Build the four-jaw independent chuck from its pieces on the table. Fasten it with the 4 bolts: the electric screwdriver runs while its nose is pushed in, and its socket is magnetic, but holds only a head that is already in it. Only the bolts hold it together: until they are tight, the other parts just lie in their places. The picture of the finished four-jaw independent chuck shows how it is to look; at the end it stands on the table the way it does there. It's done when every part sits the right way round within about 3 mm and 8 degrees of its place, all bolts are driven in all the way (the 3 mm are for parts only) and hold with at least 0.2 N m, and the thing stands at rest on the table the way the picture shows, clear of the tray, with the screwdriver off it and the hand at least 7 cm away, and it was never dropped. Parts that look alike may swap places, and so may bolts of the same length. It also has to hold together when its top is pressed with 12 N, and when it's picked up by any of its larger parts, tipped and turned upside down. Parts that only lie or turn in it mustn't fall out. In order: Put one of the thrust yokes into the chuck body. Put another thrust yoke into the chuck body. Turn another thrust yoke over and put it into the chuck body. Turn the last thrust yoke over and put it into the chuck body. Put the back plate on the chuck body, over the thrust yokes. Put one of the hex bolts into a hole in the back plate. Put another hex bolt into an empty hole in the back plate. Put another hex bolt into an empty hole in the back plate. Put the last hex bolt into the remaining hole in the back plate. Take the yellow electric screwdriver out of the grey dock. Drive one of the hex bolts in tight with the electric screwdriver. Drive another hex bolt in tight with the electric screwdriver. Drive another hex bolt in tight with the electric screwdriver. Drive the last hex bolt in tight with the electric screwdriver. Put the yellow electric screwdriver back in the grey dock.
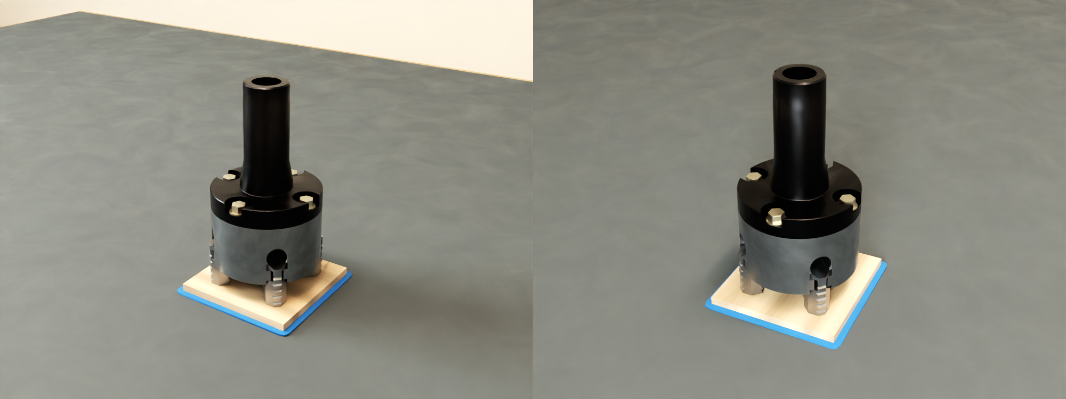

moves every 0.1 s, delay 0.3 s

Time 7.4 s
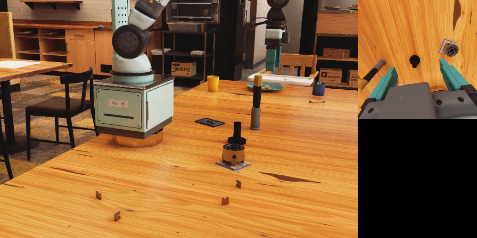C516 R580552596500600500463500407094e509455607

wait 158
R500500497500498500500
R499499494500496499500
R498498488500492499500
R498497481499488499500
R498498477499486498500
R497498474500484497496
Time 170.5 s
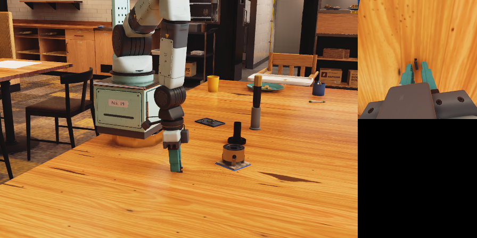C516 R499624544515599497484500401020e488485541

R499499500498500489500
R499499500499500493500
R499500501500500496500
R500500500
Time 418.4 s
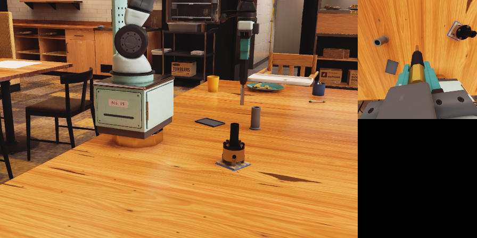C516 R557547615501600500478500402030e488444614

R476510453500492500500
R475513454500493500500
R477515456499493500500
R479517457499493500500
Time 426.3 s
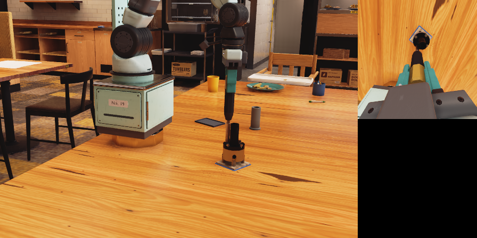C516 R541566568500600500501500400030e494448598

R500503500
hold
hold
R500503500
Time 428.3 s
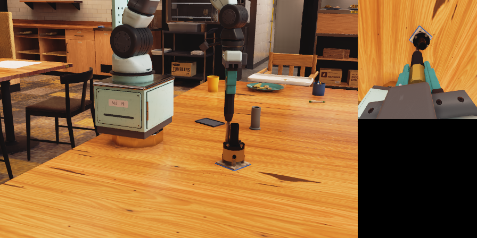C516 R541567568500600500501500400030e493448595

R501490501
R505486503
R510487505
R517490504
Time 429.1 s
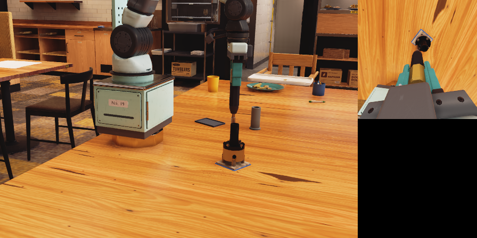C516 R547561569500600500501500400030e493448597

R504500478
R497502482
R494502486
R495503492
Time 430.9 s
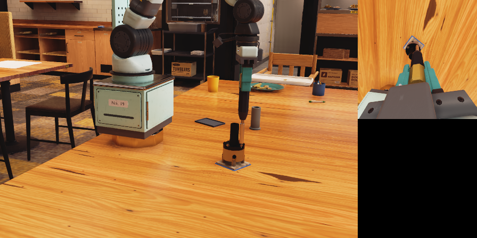C516 R551563557500600500501500400030e498452590

R500504500
hold
R500502500
R500502500
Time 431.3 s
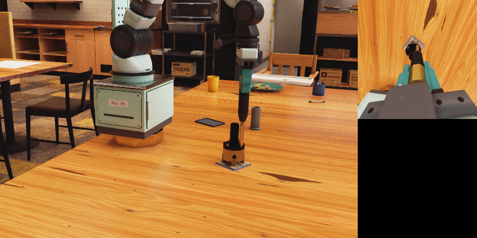C516 R551564557500600500501500400030e499452590

R500503500
hold
hold
R500503500
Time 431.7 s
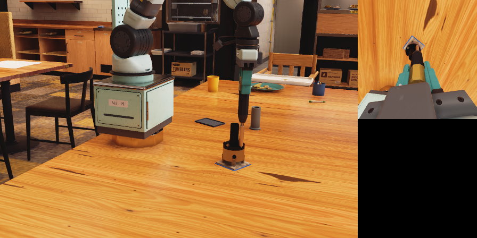C516 R551565557500600500501500400030e499452590

hold
R500503500
hold
R500503500
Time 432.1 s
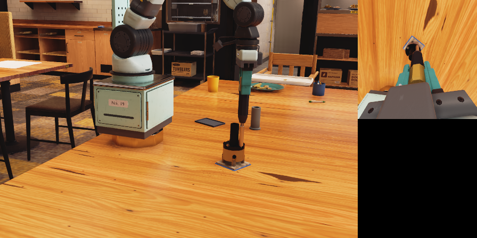C516 R551565557500600499501499400030e499453590

hold
R500503500
hold
R500504500
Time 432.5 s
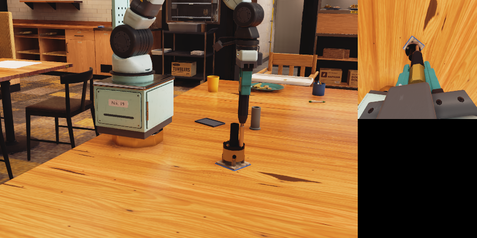C516 R551565557500600500501500400030e499453590

hold
hold
hold
hold
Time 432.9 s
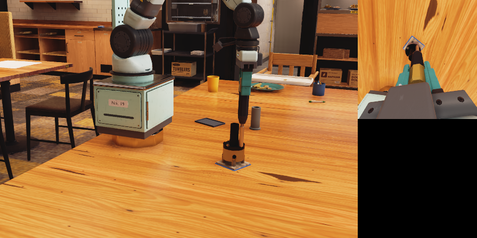C516 R551566557500600500501500400030e499453589

R500503501
R500504501
hold
hold
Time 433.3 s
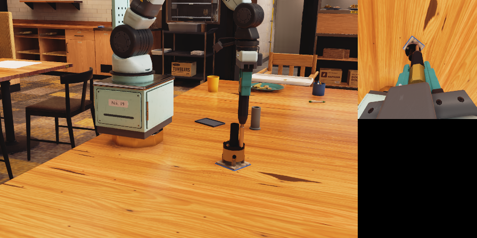C516 R551566557500600499501499400030e499453589

R500503500
hold
R500503500
hold
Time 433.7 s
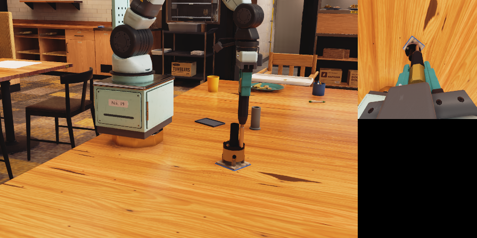C516 R551566557500600499501499400030e500453589

R500504500
hold
hold
hold
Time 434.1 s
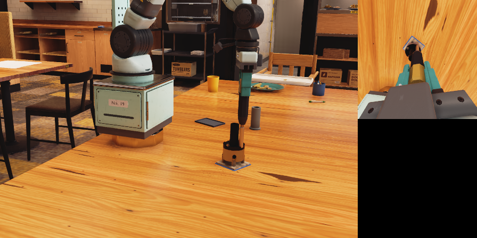C516 R551567557500600499501499400030e500453589

hold
hold
R500503500
hold
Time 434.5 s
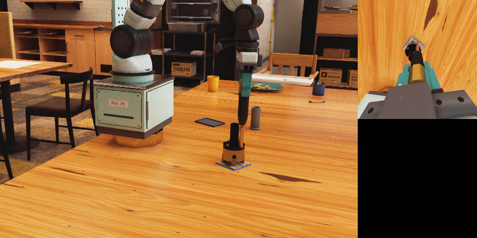C516 R551567557500600500503500400030e500453589

hold
hold
Re498501493
hold
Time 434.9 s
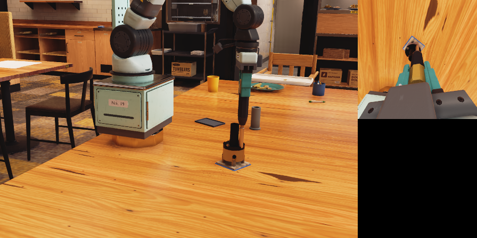C516 R551567557500600500502500400030e500453589

R500501500
R500500501
R499496501
R499492500
R497488498501500500500
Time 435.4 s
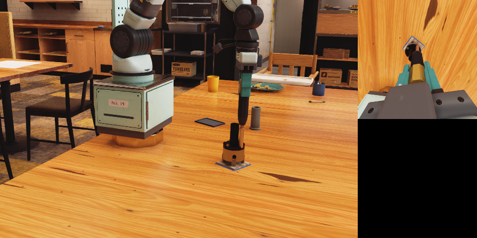C516 R551567557500600500501500400030e499453588

R494486495
R489489494
R483493496
R482497500
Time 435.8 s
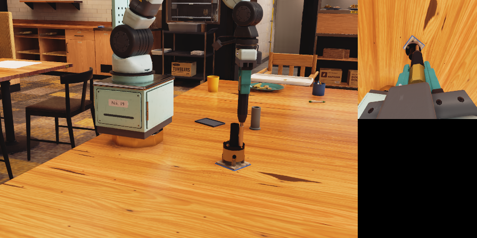C516 R549563556500600500501500400030e496451589

R483501504
R487502506
R494503505
R498502503
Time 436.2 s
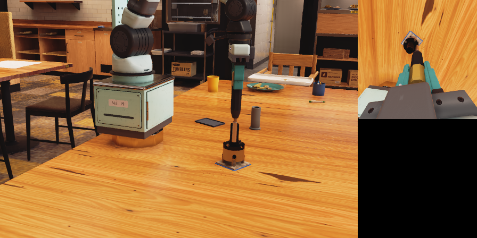C516 R543561555500600500501500400030e491449590

R500502502
hold
hold
hold
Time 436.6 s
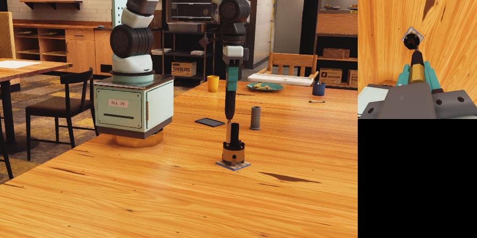C516 R540563557500600500501500400030e491448590

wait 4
R500501499
R500503499
R500504499
R500504500
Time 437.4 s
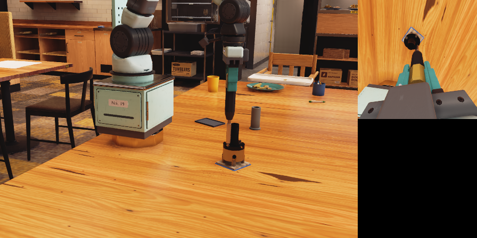C516 R540563557500600500501500400030e491449590

R500505500
hold
hold
hold
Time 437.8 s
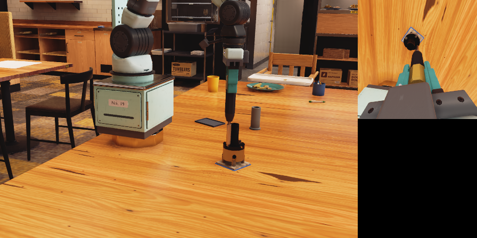C516 R540564557500600500501500400030e492449590

hold
R499503500
R500502500
R500502500
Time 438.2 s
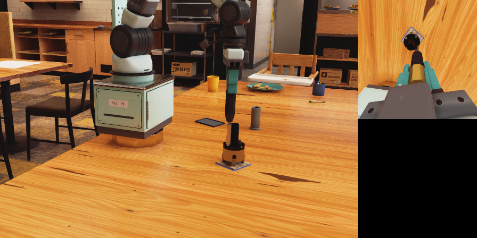C516 R540565557500600500501500400030e492449589

R500503500
hold
hold
R500503500
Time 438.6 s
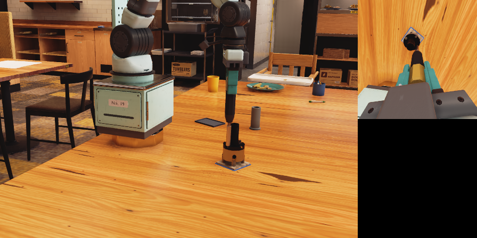C516 R540565557500600500501500400030e492449589

hold
hold
R499503500
hold
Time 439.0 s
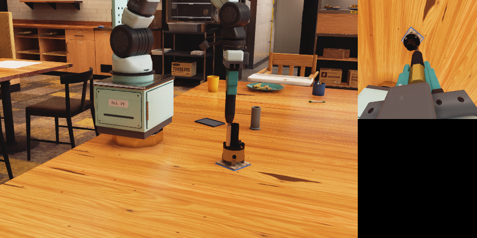C516 R540566557500600501501501400030e492450589

R500503500
hold
R500503500
hold
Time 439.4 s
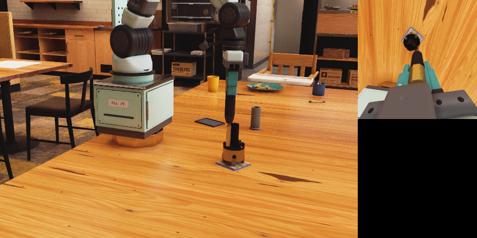C516 R540566557500600500501500400030e492450589

hold
R500503500
hold
R500503500
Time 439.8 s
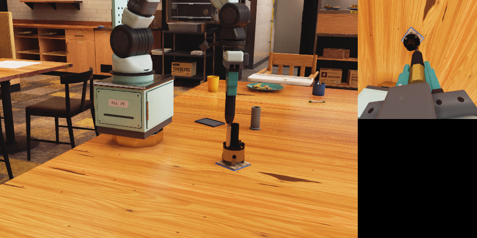C516 R540566557500600500501500400030e492450589

hold
R500503500
hold
R499503500
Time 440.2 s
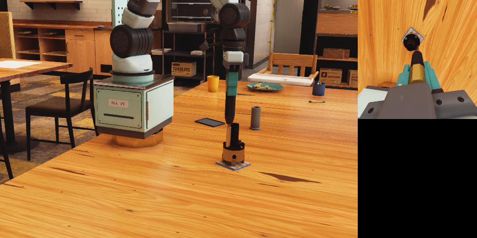C516 R540566557500600500501500400030e493450589

hold
R500503500
R500503500
R500503500
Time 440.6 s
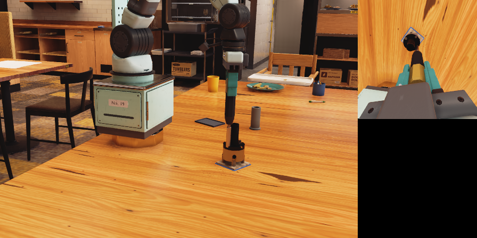C516 R540567557500600500501500400030e493450589

R500503500
R500503500
hold
hold
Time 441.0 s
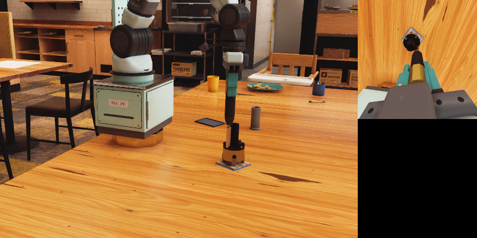C516 R540567557500600500502500400030e493450589

R500503500
hold
hold
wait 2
R500501500
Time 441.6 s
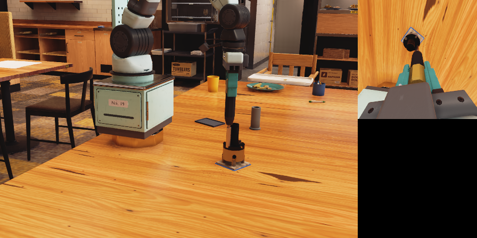C516 R540567557500600500502500400030e493450589

R500498500
R500494500
R500491499
R503487496
R507487493
R514491493
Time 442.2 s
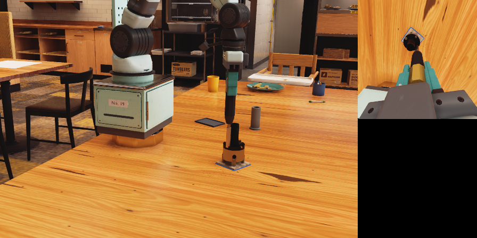C516 R540566557500600500501500400030e492449589

R519494496
R522497504
R522498512
R515499519
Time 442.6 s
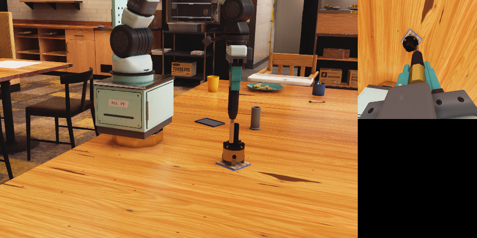C516 R545561555500600500501500400030e493450589

R508499522
R501500520
R497501516
R496502510
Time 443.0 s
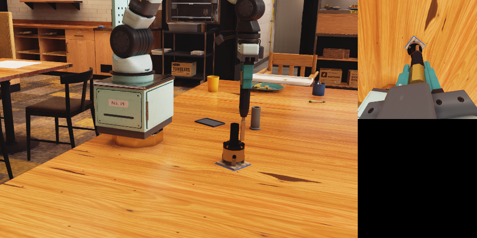C516 R552561561500600500502500400030e496451591

R497503505
R498502502
R499501500
R500500500
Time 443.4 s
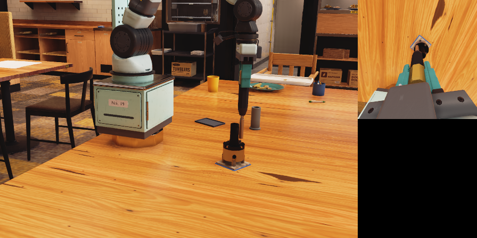C516 R551562567500600500501500400030e496450593

hold
hold
hold
hold
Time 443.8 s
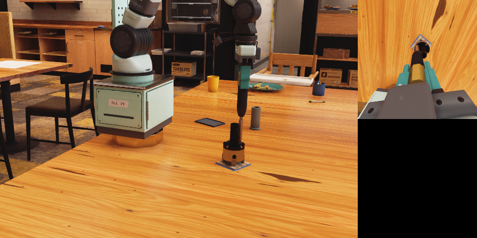C516 R551563567500600500501500400030e496450593

hold
R500500500
R500502500
R500504500
R500504500
R500504500
R500504500
R500504500
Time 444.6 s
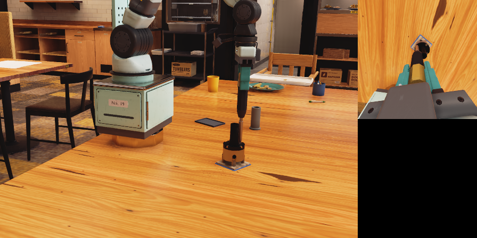C516 R551564567500600500501500400030e497451593

hold
R500503500
hold
R500503500
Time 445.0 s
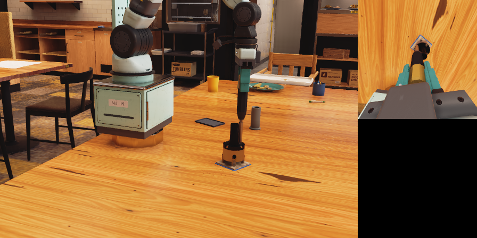C516 R551565567500600500502500400030e497451592

hold
R500503500
hold
R500503500
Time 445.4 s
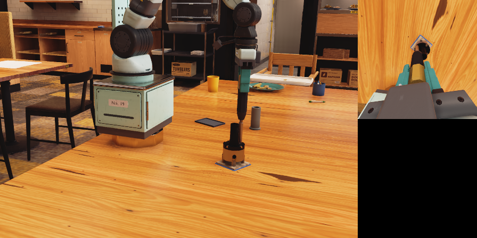C516 R551565567500600500501500400030e497451592

hold
R499504500
hold
hold
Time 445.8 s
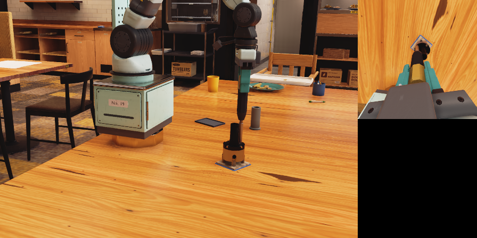C516 R551566567500600500501500400030e498451592

hold
R500503500
hold
hold
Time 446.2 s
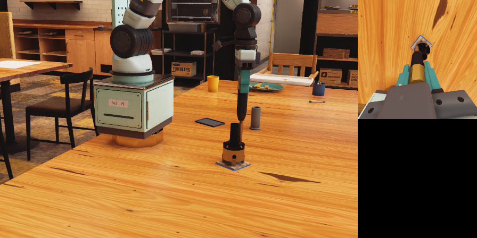C516 R551566567500600500502500400030e498451592

R500503500
R500504500
hold
hold
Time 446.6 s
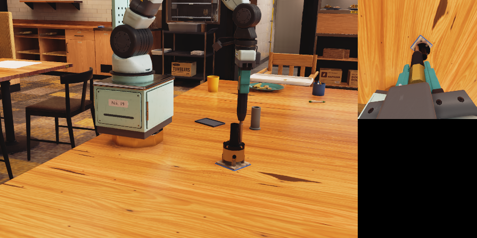C516 R551566567500600500501500400030e498451592

R499503500
R499503500
R499504500
hold
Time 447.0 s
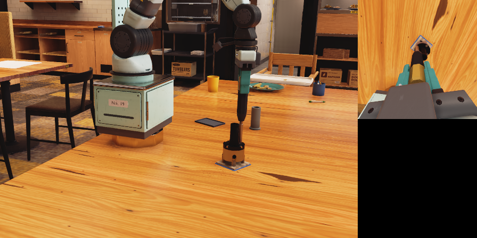C516 R551567567500600500502500400030e498451592

hold
hold
R500504500
hold
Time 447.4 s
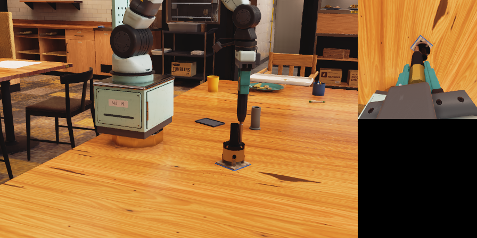C516 R551567567500600500502500400030e498451592

hold
hold
hold
hold
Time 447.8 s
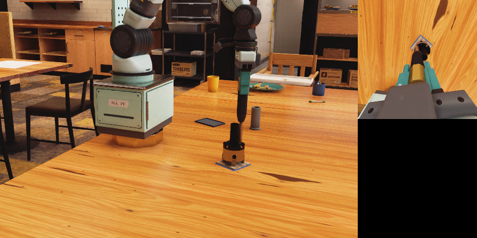C516 R551567567500600500502500400030e498452592

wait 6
R500502500
R500501500
R500497500
R499493500
R497490502
R495486504
R490488506
